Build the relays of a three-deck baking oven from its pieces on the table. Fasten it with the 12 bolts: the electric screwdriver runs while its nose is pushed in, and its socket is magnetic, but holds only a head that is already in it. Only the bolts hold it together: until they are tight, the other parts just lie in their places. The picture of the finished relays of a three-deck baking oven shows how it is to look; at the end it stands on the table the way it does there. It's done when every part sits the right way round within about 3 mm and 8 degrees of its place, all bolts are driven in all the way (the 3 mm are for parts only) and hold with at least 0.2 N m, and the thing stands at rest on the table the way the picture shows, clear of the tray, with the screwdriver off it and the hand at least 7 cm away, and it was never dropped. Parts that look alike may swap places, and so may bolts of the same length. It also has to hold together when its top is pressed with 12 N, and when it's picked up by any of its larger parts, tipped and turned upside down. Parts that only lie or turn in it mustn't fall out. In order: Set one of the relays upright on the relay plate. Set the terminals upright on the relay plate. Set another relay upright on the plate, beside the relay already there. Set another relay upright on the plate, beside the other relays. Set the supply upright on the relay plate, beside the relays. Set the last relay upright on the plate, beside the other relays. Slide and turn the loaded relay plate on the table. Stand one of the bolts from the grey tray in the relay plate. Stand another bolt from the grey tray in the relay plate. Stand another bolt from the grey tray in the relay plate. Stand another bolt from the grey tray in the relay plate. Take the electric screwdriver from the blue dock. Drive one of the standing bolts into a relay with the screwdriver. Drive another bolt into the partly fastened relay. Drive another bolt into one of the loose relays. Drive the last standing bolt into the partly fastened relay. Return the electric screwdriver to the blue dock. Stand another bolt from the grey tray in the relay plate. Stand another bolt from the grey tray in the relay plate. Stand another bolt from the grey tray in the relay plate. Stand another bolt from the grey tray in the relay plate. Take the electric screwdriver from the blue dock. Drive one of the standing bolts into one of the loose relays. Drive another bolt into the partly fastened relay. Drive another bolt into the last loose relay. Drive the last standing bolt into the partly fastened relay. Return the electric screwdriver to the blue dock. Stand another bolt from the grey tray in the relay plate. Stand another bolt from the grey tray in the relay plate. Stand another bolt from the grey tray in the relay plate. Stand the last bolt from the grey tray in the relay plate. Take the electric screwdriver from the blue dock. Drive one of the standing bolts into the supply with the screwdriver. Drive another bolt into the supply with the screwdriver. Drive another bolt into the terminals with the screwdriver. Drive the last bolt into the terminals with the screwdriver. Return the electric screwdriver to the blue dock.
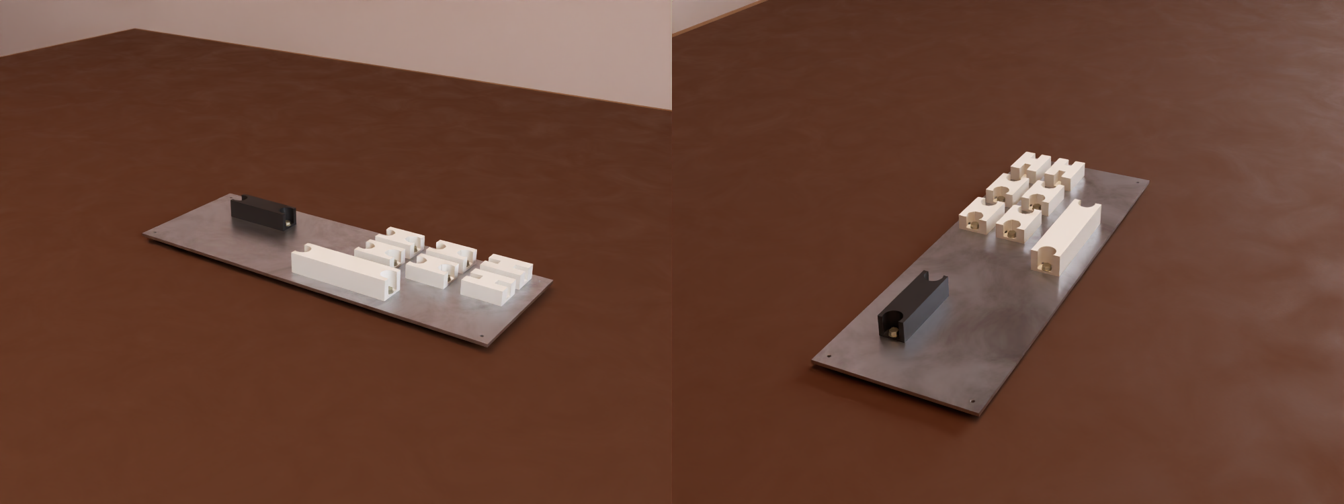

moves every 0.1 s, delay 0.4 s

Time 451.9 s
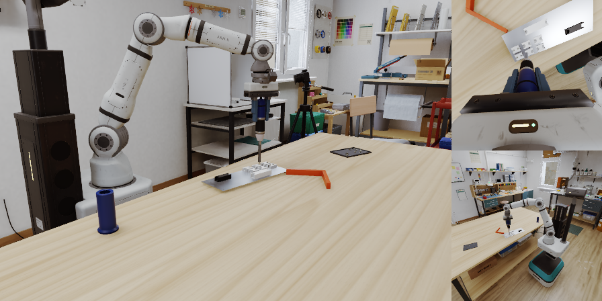C515 R528557551500600500408500462033e436481552

R499504499
R500499500
R500498500
hold
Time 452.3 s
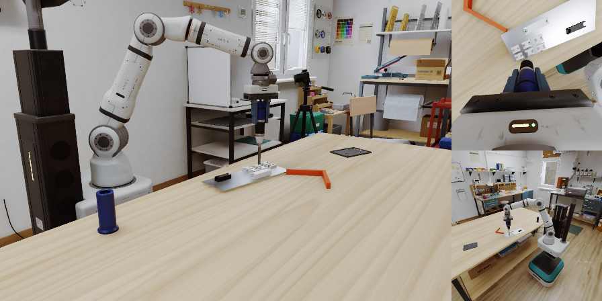C515 R528559552500600500408500462033e436481552

hold
hold
hold
hold
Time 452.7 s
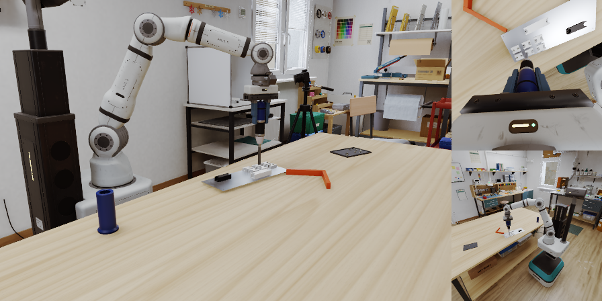C515 R528559552500600500408500462033e436481552

hold
hold
R500499499
R500500499
R500501499
R500504500
R500499500
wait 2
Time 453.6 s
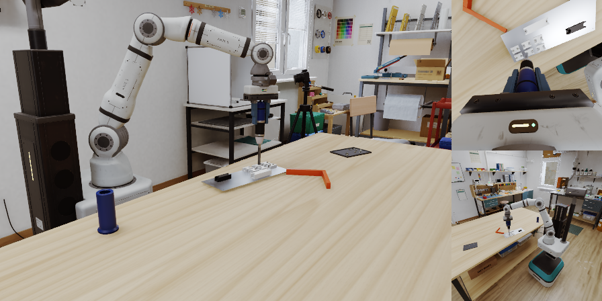C515 R528559551500600500408500462033e436481552

hold
hold
hold
hold
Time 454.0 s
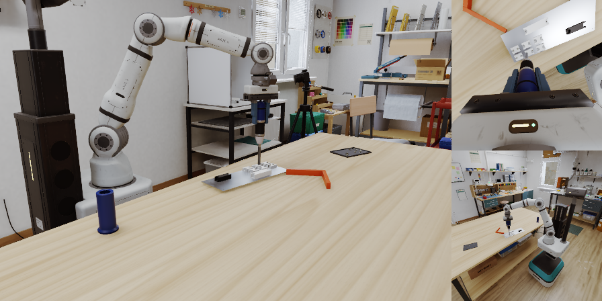C515 R528559551500600500408500462033e436481552

hold
R500498500
hold
R501499500
R501501499
R500503499
R500499500
hold
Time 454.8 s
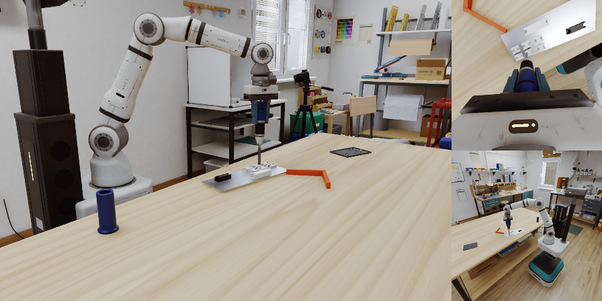C515 R528559551500600500408500462033e436481552

hold
hold
hold
hold
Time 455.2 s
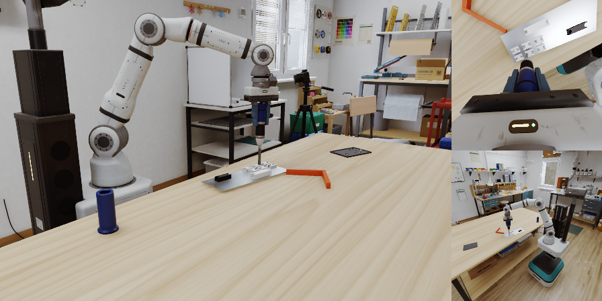C515 R528560551500600500408500462033e437482552

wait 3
R500498500
R500499500
R500500499
R500503499
R500505500
R500504500
R500499500
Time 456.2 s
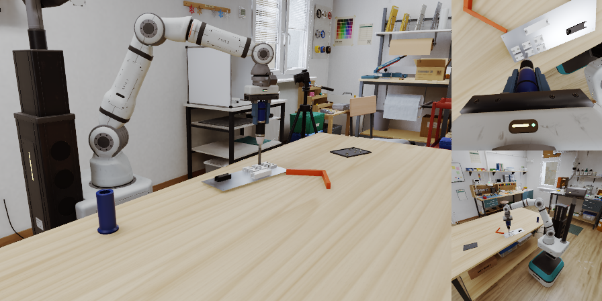C515 R528560551500600500408500462033e437481552

hold
hold
hold
hold
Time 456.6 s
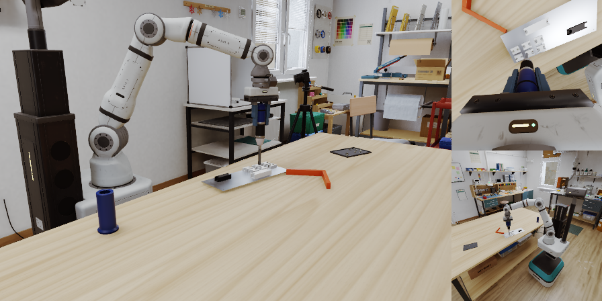C515 R528561551500600500408500462033e437482552

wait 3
R500500500
R500502500
R500503500
R500504500
hold
hold
R501503500
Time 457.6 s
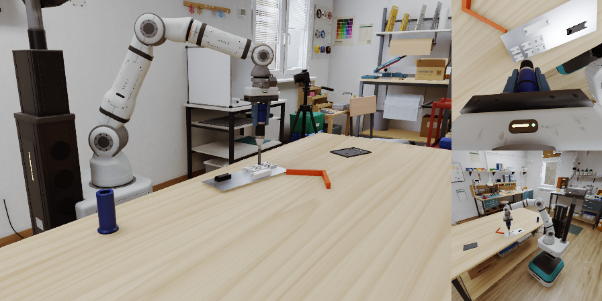C515 R528561551500600500408500462033e437482552

R501504500
hold
hold
hold
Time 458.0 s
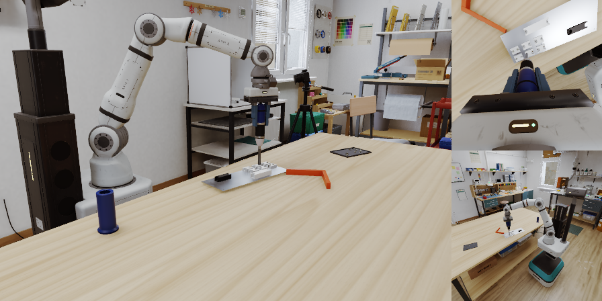C515 R528561551500600500408500462033e437482552

hold
R500504500
hold
hold
